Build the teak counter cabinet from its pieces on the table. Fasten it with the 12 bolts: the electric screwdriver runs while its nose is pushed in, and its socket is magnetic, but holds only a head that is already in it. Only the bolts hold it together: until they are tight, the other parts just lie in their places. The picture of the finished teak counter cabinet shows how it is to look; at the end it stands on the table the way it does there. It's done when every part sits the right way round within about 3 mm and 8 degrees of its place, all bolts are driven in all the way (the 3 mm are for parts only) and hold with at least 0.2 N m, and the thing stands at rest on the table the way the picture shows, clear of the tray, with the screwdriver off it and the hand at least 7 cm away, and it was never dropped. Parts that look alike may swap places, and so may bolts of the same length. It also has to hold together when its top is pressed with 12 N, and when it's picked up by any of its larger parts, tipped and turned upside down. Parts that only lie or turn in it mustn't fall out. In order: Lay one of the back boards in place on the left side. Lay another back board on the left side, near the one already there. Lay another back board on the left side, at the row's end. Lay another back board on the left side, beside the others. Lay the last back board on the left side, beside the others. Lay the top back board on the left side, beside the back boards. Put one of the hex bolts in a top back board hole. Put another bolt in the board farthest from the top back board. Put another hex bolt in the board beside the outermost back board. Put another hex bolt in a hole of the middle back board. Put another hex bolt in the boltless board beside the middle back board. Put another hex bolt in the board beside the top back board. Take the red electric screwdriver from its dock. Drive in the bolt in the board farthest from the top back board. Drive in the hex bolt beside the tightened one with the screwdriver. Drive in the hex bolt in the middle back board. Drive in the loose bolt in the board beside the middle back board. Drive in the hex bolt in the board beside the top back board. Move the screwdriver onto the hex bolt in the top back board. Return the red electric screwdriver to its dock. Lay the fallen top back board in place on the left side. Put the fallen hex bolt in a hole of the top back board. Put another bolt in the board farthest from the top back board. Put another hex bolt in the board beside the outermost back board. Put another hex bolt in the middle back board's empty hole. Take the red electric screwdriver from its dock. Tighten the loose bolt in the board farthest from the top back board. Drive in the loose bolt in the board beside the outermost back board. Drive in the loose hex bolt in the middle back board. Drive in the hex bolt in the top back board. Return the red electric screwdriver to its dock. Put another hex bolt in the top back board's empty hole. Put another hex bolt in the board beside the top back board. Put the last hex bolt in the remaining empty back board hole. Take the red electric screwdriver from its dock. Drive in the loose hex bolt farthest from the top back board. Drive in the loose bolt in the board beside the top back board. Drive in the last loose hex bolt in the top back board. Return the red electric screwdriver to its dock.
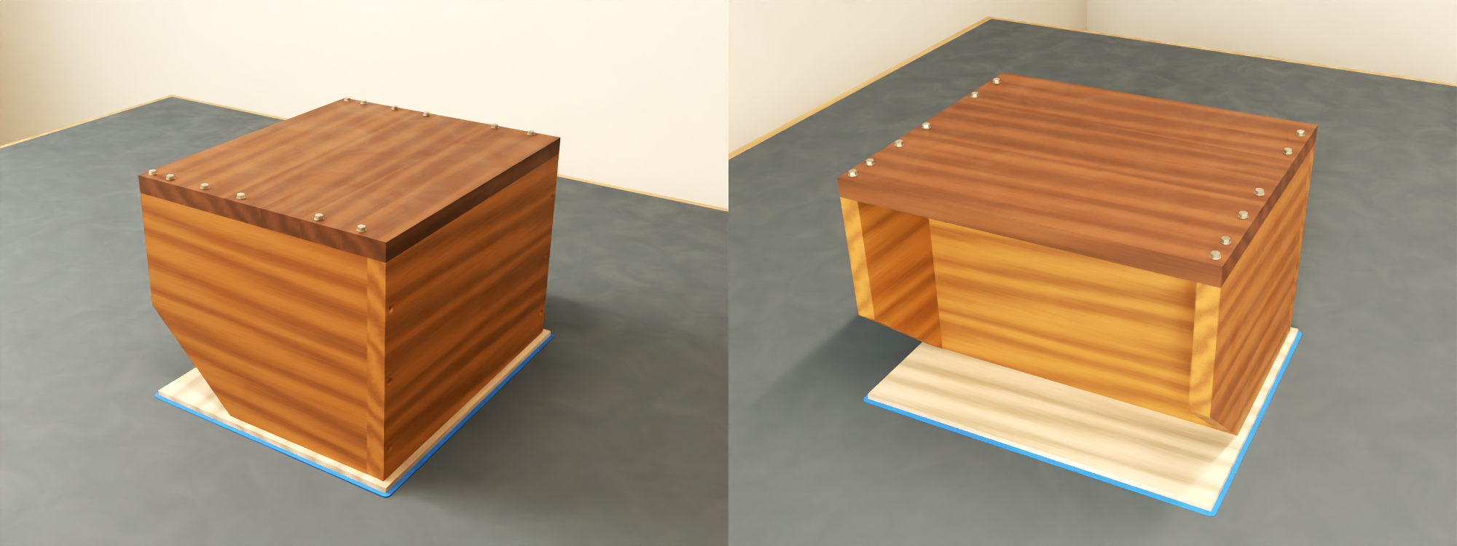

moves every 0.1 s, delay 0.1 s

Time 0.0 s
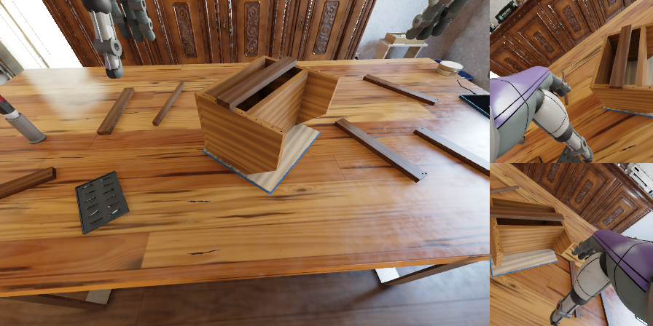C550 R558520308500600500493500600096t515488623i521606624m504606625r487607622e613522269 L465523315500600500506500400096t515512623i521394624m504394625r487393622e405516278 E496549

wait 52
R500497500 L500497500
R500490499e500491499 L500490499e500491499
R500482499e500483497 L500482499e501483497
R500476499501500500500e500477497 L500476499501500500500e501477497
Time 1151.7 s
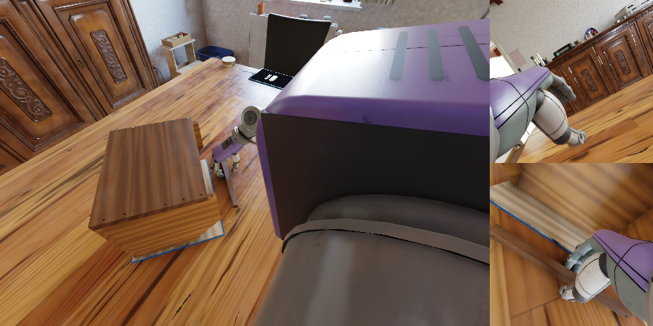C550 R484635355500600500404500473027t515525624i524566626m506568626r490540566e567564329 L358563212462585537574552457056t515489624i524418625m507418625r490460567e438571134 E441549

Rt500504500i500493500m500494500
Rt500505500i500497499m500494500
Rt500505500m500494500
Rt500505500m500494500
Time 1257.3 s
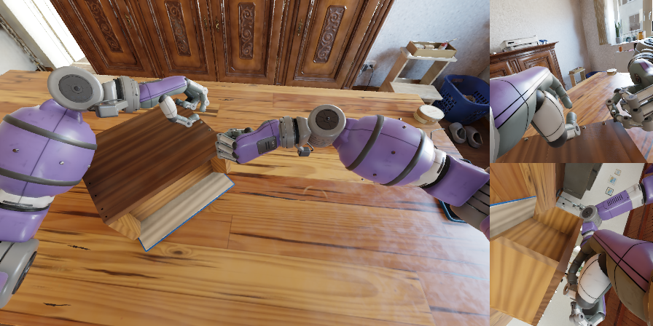C554 R487583326421523557441500419000t518539606i519551608m507543571r490540564e599569278 L475577338556583503444541428002t517465606i518441608m506457574r490460566e409578258 E491554

hold
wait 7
Ri500499500
R500501500i500499500
Rt500499500i500501500
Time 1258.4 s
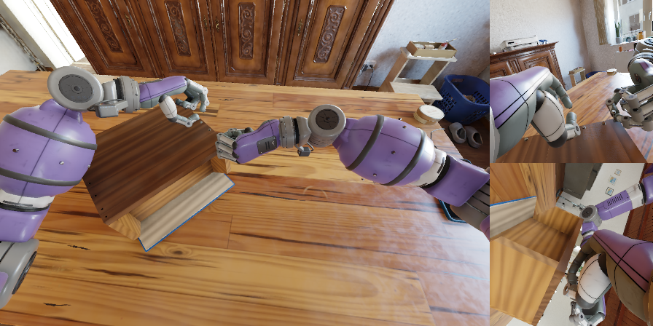C554 R487583326421523557441500419000t518538606i519551608m507543571r490540564e599569278 L475577338556583503444541428002t517465606i518441608m506457574r490460566e409578258 E491554

R500501500t500498500i500502500
Rt500497500i500503500
Rt500495500i499507500m500500501r500500501
Rt500498500m500500502
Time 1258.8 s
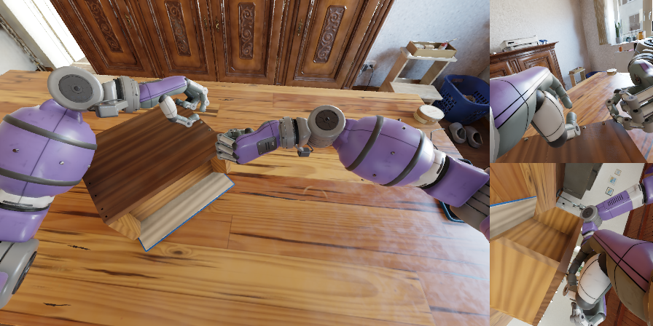C554 R487584326421523557441500419000t518537606i519553608m507543572r490540564e599569278 L475577338556583503444541428002t517465606i518441608m506457574r490460566e409578258 E491554

Rr500500502
hold
Rm499500501
hold
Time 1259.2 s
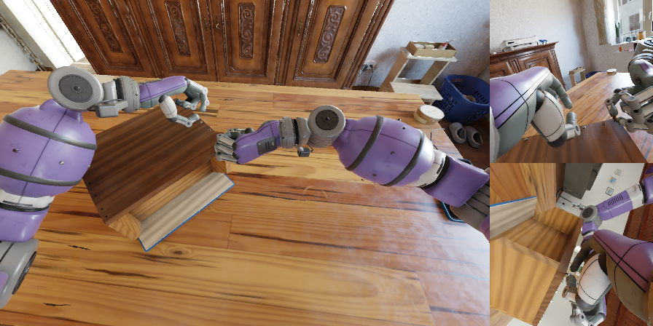C554 R487584326421523557441500419001t518535606i518559608m507543573r490540566e599569278 L475577338556583503444541428002t517465606i518441608m506457574r490460566e409578258 E491554

hold
R501500499
R502499498
R504499497
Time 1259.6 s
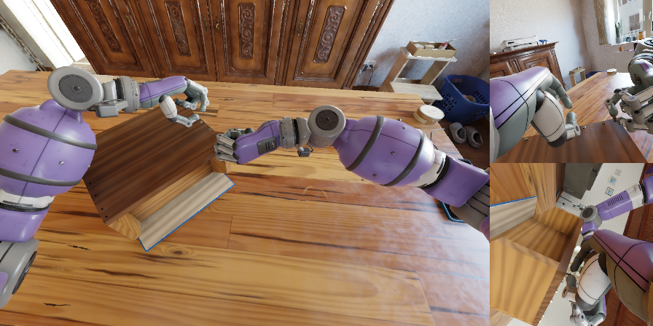C554 R487584326421523557441500419001t518535606i518559608m506543574r490540566e599569278 L475577338556582503444541428002t517465606i518441608m506457574r490460566e409578258 E491554

R505498496
R506497496
R505496497
R503491498
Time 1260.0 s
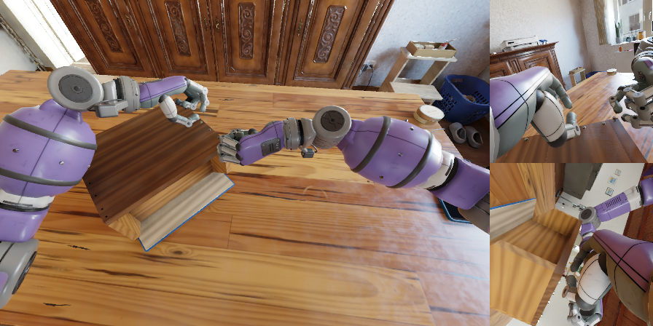C554 R489583325422523558441500419001t518535606i518559608m506543574r490540566e601568277 L475577338556582503444541428002t517465606i518441608m506457574r490460566e409578258 E491554

R502485499
R501480500
R500477500e504487507
R500478500
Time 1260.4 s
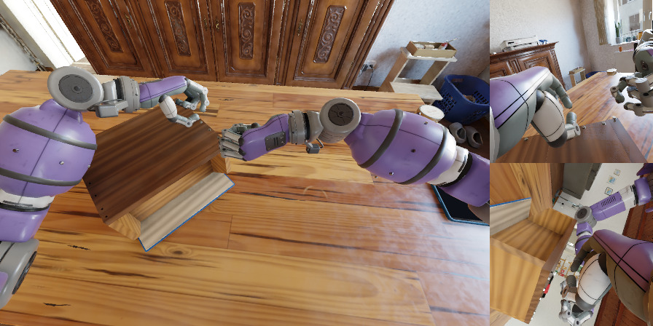C554 R490577324421523557441500419001t518535606i518559608m506543574r490540566e602565277 L475577338556582503444541428002t517465606i518441608m506457574r490460566e409578258 E491554

R500482499
R500488500
hold
hold
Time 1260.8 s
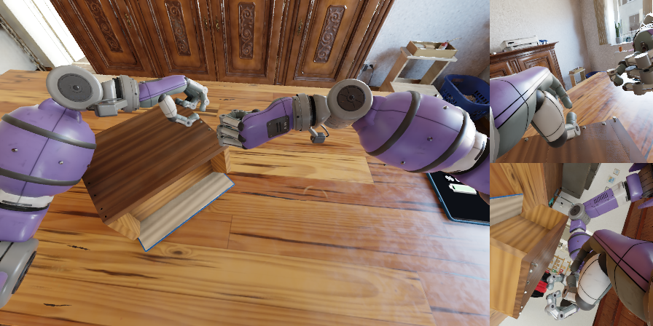C554 R490569324422523557441500419001t518535606i518559608m506543574r490540566e604560279 L475576338556583503444541428002t517465606i518441608m506457574r490460566e408578258 E491554

hold
hold
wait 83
L495499500501498500500
L488498500504495501500
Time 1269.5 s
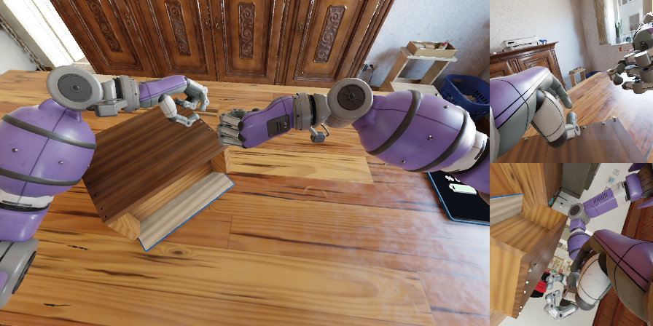C554 R490568324421523557441500419001t518535606i518559608m506543574r490540566e604560279 L475576338556583503444541428002t517465606i518441608m506457574r490460566e408578258 E491554

L476495500508492503500
L464493499511488504500
L456492498512485504500
L454492496511484503500
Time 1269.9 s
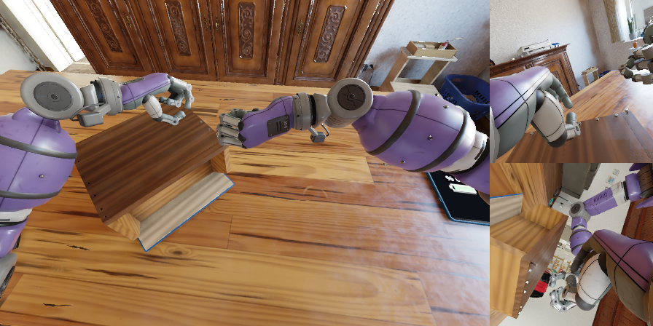C554 R490568324421523557441500419001t518535606i518559608m506543574r490540566e604561279 L465574338552583519452547426002t517465606i518441608m506457574r490460566e403578250 E491554

L454491495509483503500
L455492494507483503500
L454492494506483502500
L456492494504484501500
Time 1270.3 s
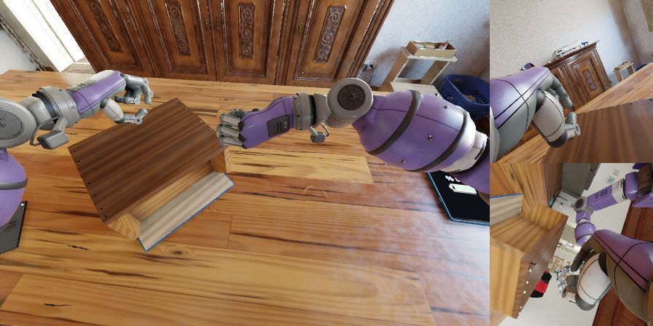C554 R490568324421523557441500419001t518535606i518559608m506543574r490540566e604561279 L444571337540581543468556423002t517465606i518441608m506457574r490460566e394576235 E491554

L457492493502485501500
L456492492500484502500
L454491491499483502500
L455491490498483501500
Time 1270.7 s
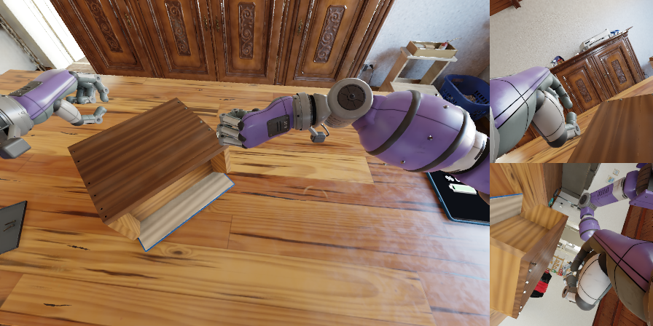C554 R490569324421523557441500419001t518535606i518559608m506543574r490540566e604561279 L424567334526580554487559420002t517465606i518441608m506457574r490460566e390573224 E491554

L455492489496482502500e498496488
L456492489495483502500
L464493491495486502500
L474495494496490501500
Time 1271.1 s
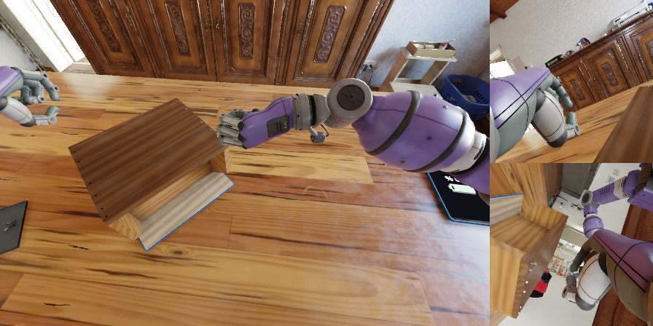C554 R490569324421523557441500419001t518535606i518559608m506543574r490540566e603561279 L403563330510583555506555417002t517465606i518441608m506457574r490460566e388571218 E491554

L486497497498494501500
hold
hold
hold
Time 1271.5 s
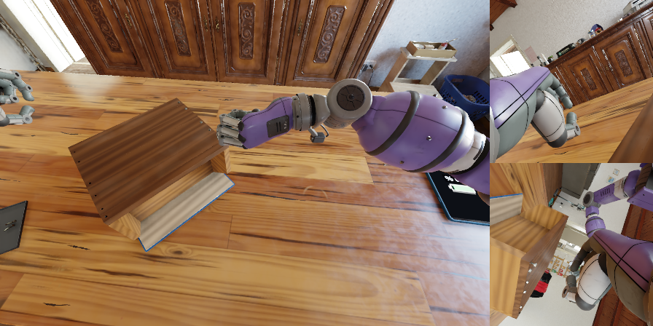C554 R490569324421523557441500419001t518535606i518559608m506543574r490540566e603561279 L396562328504585553514552416002t517465606i518441608m506457574r490460566e387569217 E491554

L500500500
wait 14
R500500500499500500500t500497500i500504500
R499500500497501499500t500491502i499509500
R498500501493503499500t499487501i498514500
R497499502488505498500t497484502i497516501
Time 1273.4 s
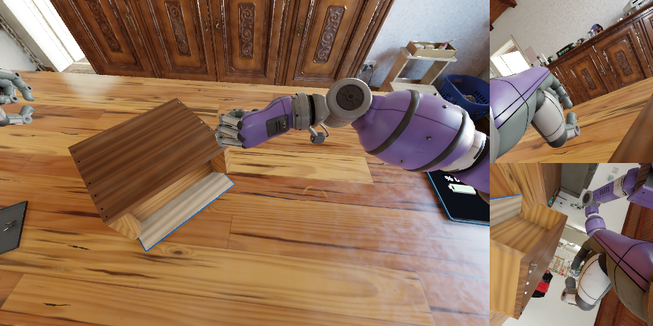C554 R489569324422526557440498420010t518529607i518565608m506543574r490540566e603560280 L396562328504585553514552416002t517465606i518441608m506457574r490460566e387569217 E491554

R496499503483507497500t497485507i498517509
R496500504480508496500t498485513i499517517
R496500504479508496500t500483514i500514514e498483512
R495500504479508496500t501485510
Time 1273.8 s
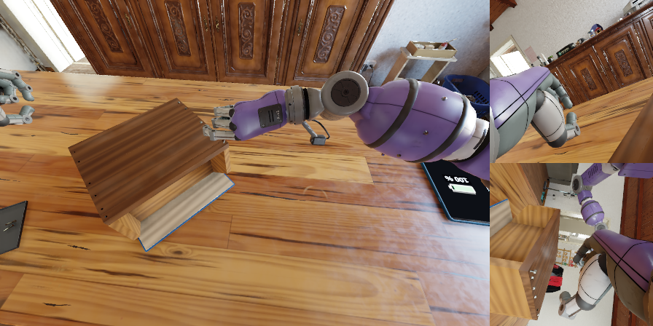C554 R488570326430544556432481430041t515510618i515589622m506543574r490540566e603556283 L396562328504585553514552416002t517465606i518441608m506457574r490460566e387569217 E491554

R495500504480509496500t502492504i500505501
R495500504479509496500t501497501
R495500505477509496500t499499500
R495501505478509496500e492484512
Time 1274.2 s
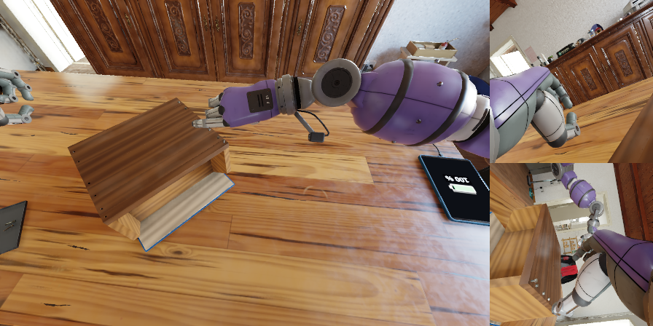C554 R486570327440565547422465448056t516498625i515596625m506543574r490540566e601549288 L396562328504585553514552416002t517465606i518441608m506457574r490460566e387569217 E491554

R495501505478509496500
R496501505479509496500
R496501505480508496500
R495501506479508497500
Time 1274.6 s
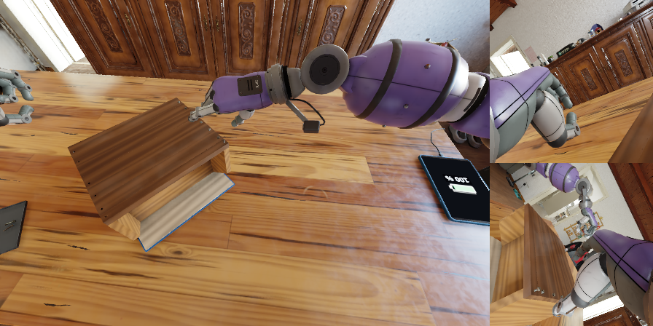C554 R485571329450581530414457472057t515497625i515596625m506543574r490540566e597543293 L396562328504585553514552416002t517465606i518441608m506457574r490460566e387569217 E491554

R495501506479509497500e490489509
R496501505480508496500
R497500505483507496500
R497502504487505497500
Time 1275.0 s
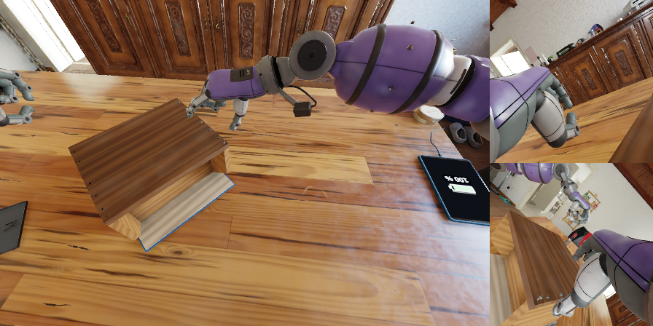C554 R483573330457590509410457496057t515497625i515596625m506543574r490540566e592539297 L396562328504585553514552416002t517465606i518441608m506457574r490460566e387569217 E491554

R498501502492504499500
hold
hold
hold
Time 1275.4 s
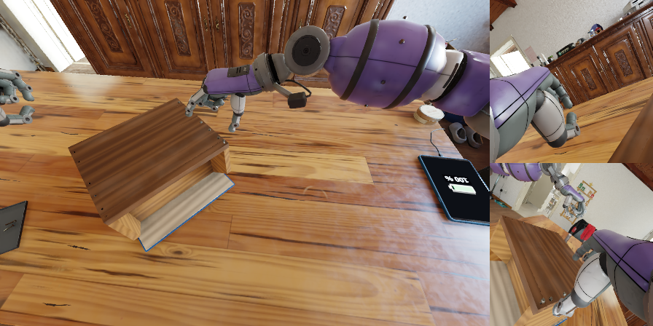C554 R482573331459591502409459505057t515497625i515596625m506543574r490540566e590538299 L396562328504585553514552416002t517465606i518441608m506457574r490460566e387569217 E491554

R500500501
hold
R500500500
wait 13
R500501500
R500505499
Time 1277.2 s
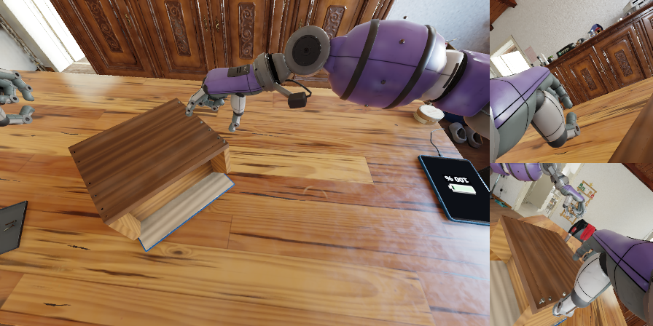C554 R482573331459591502409459505057t515497625i515596625m506543574r490540566e590538299 L396562328504585553514552416002t517465606i518441608m506457574r490460566e387569217 E491554

R500510499
R500514498
R500517498
R499518498
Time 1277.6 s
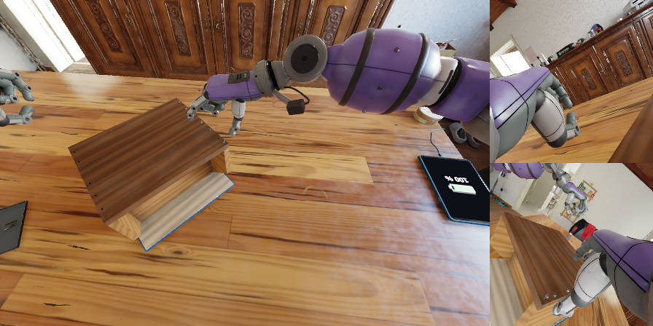C554 R482577330459591502409459505057t515497625i515596625m506543574r490540566e590540298 L396562328504585553514552416002t517465606i518441608m506457574r490460566e387569217 E491554

R499516499
R499512499e498503501
R499508500
R500503500
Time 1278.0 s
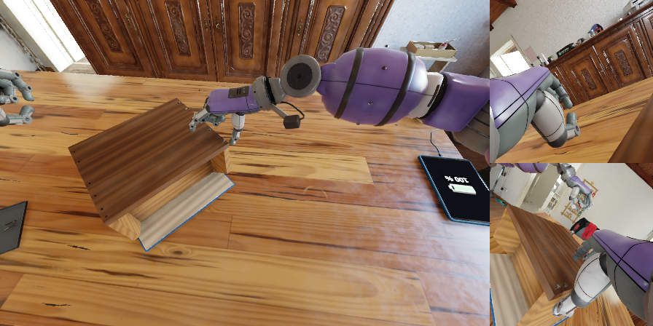C554 R482584330459591502409459505057t515497625i515596625m506543574r490540566e590543298 L396562328504585553514552416002t517465606i518441608m506457574r490460566e387569217 E491554

hold
hold
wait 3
R499500500
R499500499
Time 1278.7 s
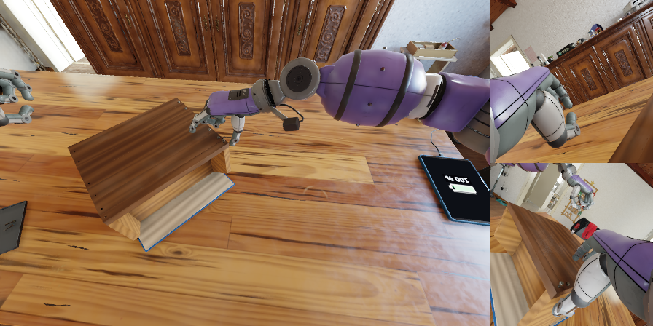C554 R482584330459591502409459505057t515497625i515596625m506543574r490540566e590543298 L396562328504585553514552416002t517465606i518441608m506457574r490460566e387569217 E491554

R498500499
R498500499
R498500499
R498499498
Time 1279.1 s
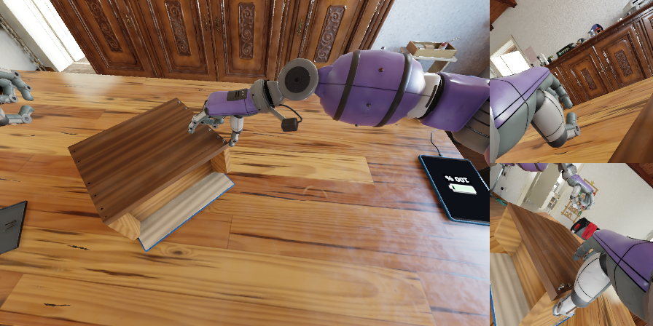C554 R481584329459591502409459505057t515497625i515596625m506543574r490540566e589543298 L396562328504585553514552416002t517465606i518441608m506457574r490460566e387569217 E491554

R498499498
hold
R499500499
R498500498
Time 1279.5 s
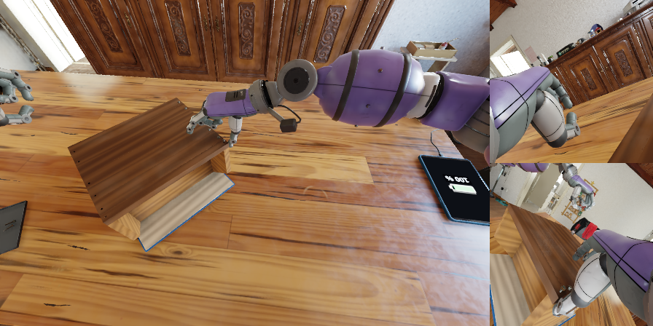C554 R481584329459591502409459505057t515497625i515596625m506543574r490540566e589543298 L396562328504585553514552416002t517465606i518441608m506457574r490460566e387569217 E491554

R498500498
R498500499
R499501499
R499501499
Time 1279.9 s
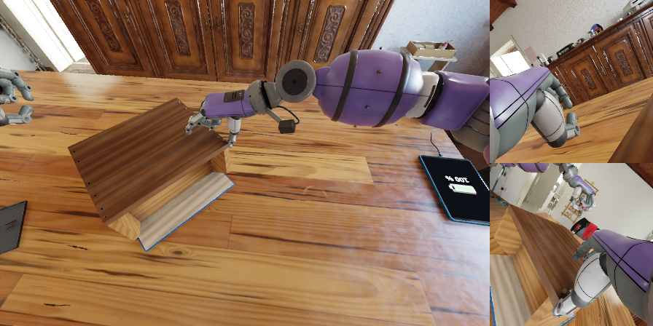C554 R480584328459591502409459504057t515497624i515596625m506543574r490540566e589543299 L396562328504585553514552416002t517465606i518441608m506457574r490460566e387569217 E491554

hold
hold
Rt501501500
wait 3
R500500500t502501500
R502500502
R504499503
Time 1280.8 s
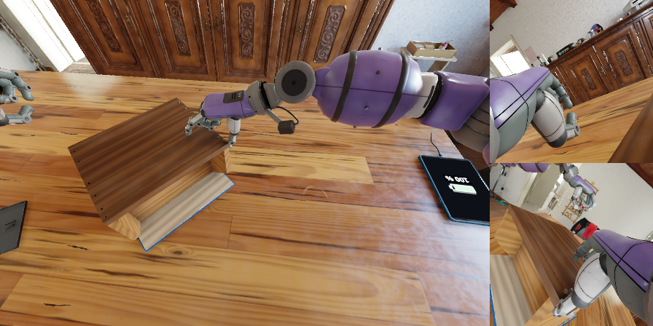C554 R480584328459591502409459504058t515497624i515596625m506543574r490540566e589543299 L396562328504585553514552416002t517465606i518441608m506457574r490460566e387569217 E491554

R507499503
R509498499t499500500
R510496493
R505494486
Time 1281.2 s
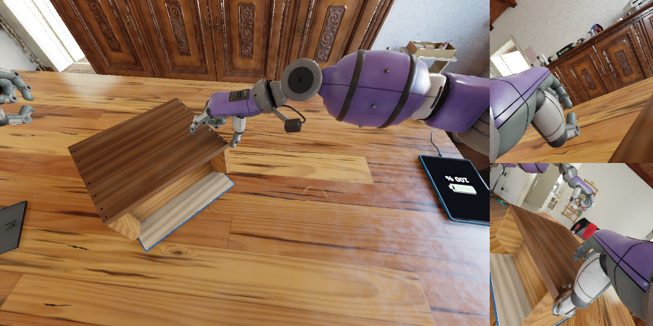C554 R483583328459591502409459505057t516498624i515596625m506543574r490540566e591543297 L396562328504585553514552416002t517465606i518441608m506457574r490460566e387569217 E491554

R495492480
R488492479e497486504
R484496481
R486501487
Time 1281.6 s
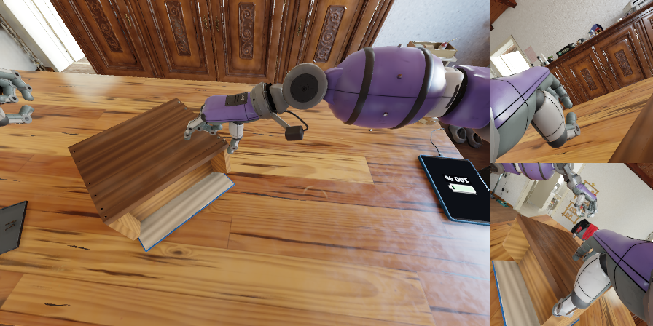C554 R480581320459591503409459505057t515498624i515596625m506543574r490540566e593539297 L396562328504585553514552416002t517465606i518441608m506457574r490460566e387569217 E491554

R493506496
R497506501
hold
hold
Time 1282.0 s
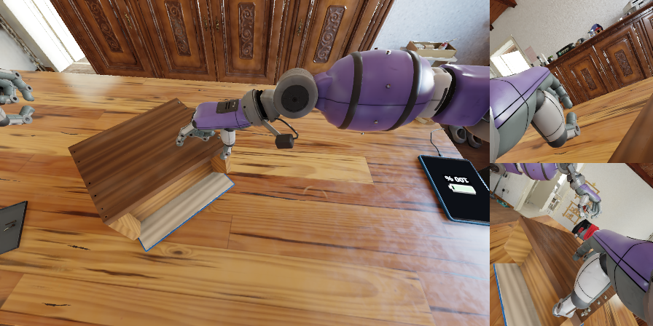C554 R477582318459591502409459505057t515498624i515596625m506543574r490540566e590539299 L396562328504585553514552416002t517465606i518441608m506457574r490460566e387569217 E491554

R500500500
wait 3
R499500501
hold
R499500501
R498500502
R498500502
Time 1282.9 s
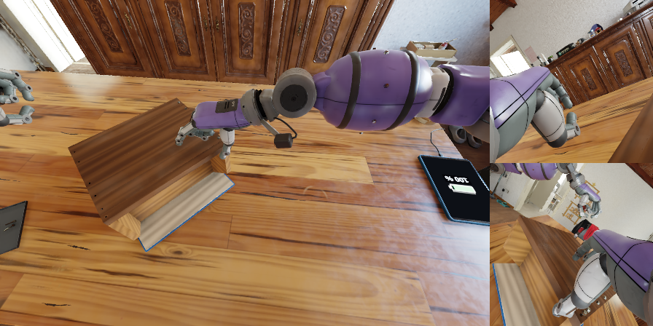C554 R477582318459591502409459504057t515498624i515596625m506543574r490540566e589539299 L396562328504585553514552416002t517465606i518441608m506457574r490460566e387569217 E491554

R498500502
hold
R499500501
R499500502
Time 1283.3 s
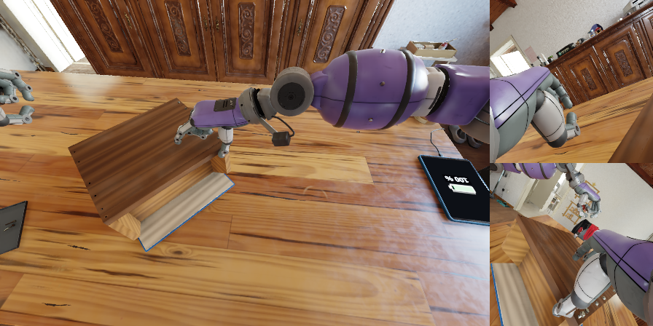C554 R476582319459591502409459504057t515498624i515596625m506543574r490540566e589539300 L396562328504585553514552416002t517465606i518441608m506457574r490460566e387569217 E491554

R498500502
R498500502
R498500502
hold
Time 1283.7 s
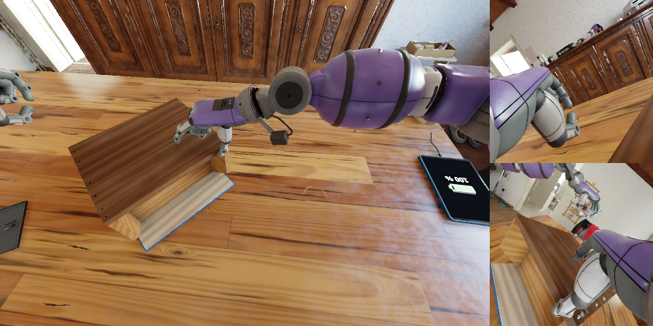C554 R475582320459591502409459504057t515497624i515596625m506543574r490540566e588539300 L396562328504585553514552416002t517465606i518441608m506457574r490460566e387569217 E491554

R499500502
hold
R500500500
Rt497502501
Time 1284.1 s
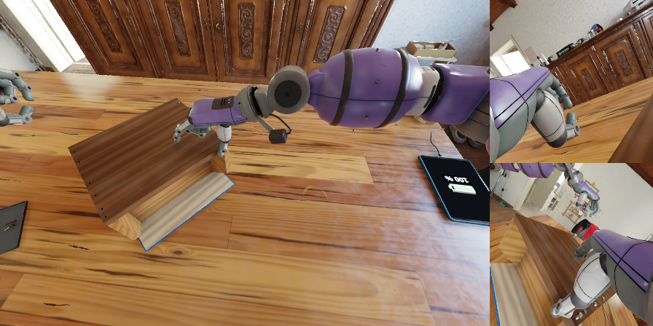C554 R475582321459591502409459505058t517496624i515596625m506543574r490540566e587539300 L396562328504585553514552416002t517465606i518441608m506457574r490460566e387569217 E491554

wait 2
Rt497503500
hold
Rt496503500
Rt496503500
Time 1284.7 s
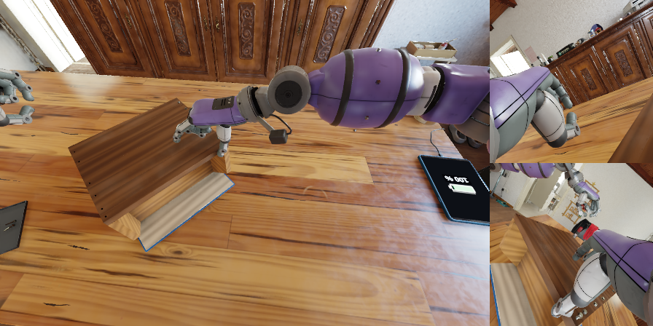C554 R475582320459591502409459505058t516496624i515596625m506543574r490540566e587539300 L396562328504585553514552416002t517465606i518441608m506457574r490460566e387569217 E491554

R500500499
R501500498500499500500t497503500
R503500496
R504499494t499502500
R504494492t501500500
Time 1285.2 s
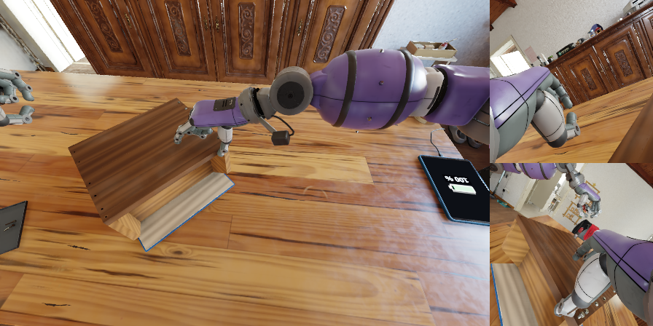C554 R476582319459591502409459504055t512499624i515596625m506543574r490540566e588539300 L396562328504585553514552416002t517465606i518441608m506457574r490460566e387569217 E491554

R502487491499500499500t502498500
R501481493t502498500
R500475496
R500476499
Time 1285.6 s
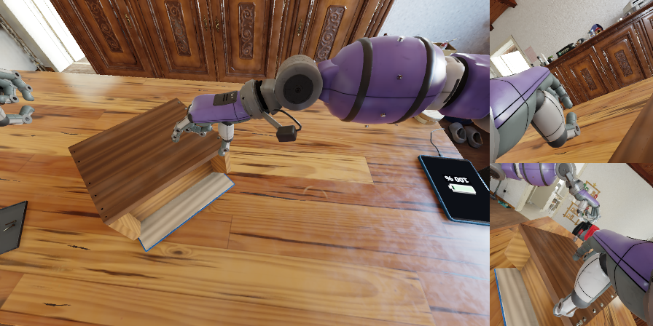C554 R477576316460591501409460504057t514498624i515596625m506543574r490540566e590536299 L396562328504585553514552416002t517465606i518441608m506457574r490460566e387569217 E491554

R500480499
R500487500
R500494500
hold
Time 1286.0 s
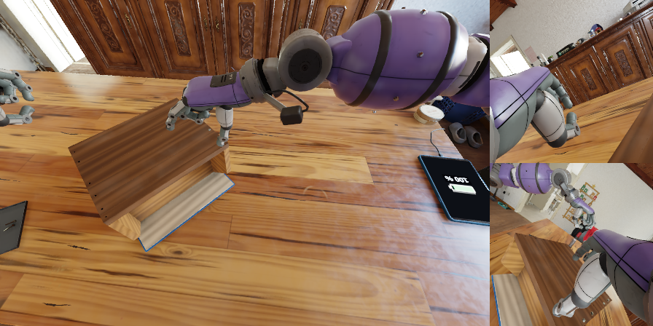C554 R477568316460591501409460504057t514498624i515596625m506543574r490540566e591532299 L396562328504585553514552416002t517465606i518441608m506457574r490460566e387569217 E491554

hold
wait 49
B500502502
B502506506
B504513512
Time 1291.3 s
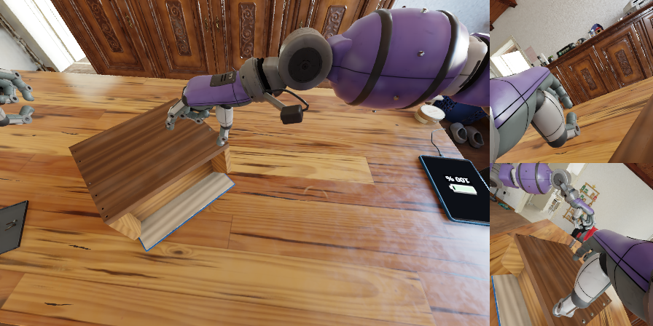C554 R477568316459591501409459504057t514498624i515596625m506543574r490540566e591532299 L396562328504585553514552416002t517465606i518441608m506457574r490460566e387569217 E491554

B505519517
B506525522
B508529526
B508531530
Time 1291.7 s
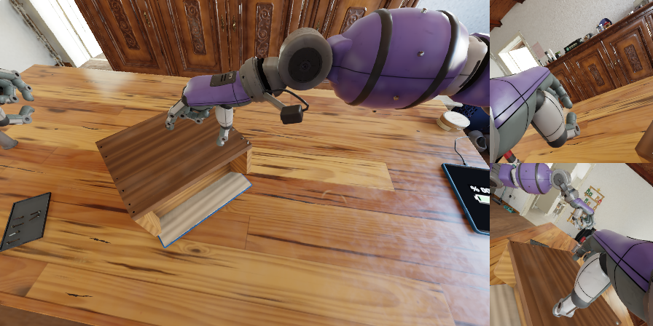C554 R477568316459591501409459504057t514498624i515596625m506543574r490540566e593532298 L396562328504585553514552416002t517465606i518441608m506457574r490460566e389569218 E491554

B509534532
B509535533
B509534532
B508533531
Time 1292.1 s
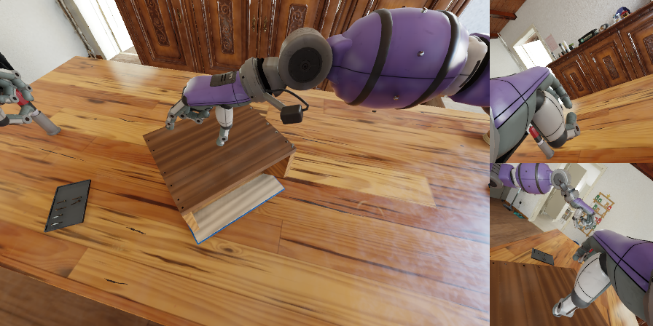C554 R477568316460591501409460504057t514498624i515596625m506543574r490540566e594532298 L396562328504585553514552416002t517465606i518441608m506457574r490460566e389569218 E491554

B508530528
B507525523
B505520519
B504515514
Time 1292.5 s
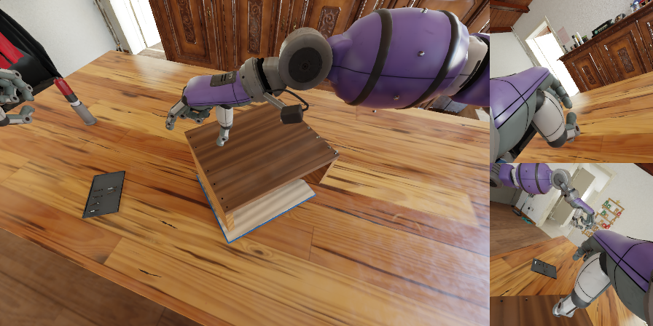C554 R477568316460592501409460504057t514498624i515596625m506543574r490540566e593532298 L396562328504585553514552416002t517465606i518441608m506457574r490460566e389569217 E491554

B502509509
hold
hold
hold
